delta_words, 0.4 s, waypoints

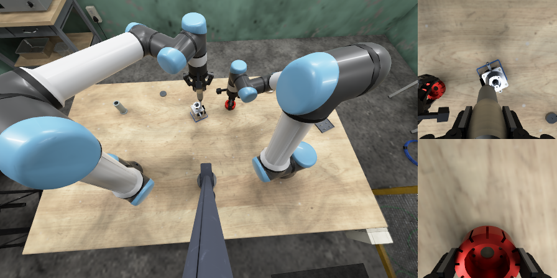R 137 807 577, 0 100 -1, 19 1 98, 68. L -46 580 511, 0 100 0, -100 0 -6, 37. Camera 839, 0 92 38, 100 0 0

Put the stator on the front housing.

R left 11 up 49 near 4 ccw 19 close 9 L left 9 up 49 cw 1 close 10
